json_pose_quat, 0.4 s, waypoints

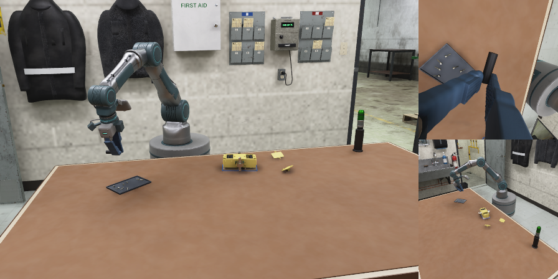R 576 18 129, -33 -6 -94, -92 -22 33, 11. Base. Camera 1646 844 550, -89 -36 -28, -37 93 -2
{"arm": {"position": [0.576, 0.018, 0.129], "rotation": [0.125, 0.773, -0.611, -0.111], "gripper": 0.011}, "base": [0.000, 0.000, 0.000]}

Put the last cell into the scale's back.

{"arm": {"position": [0.495, 0.131, 0.132], "rotation": [0.151, 0.883, -0.423, -0.140], "gripper": 0.006}}
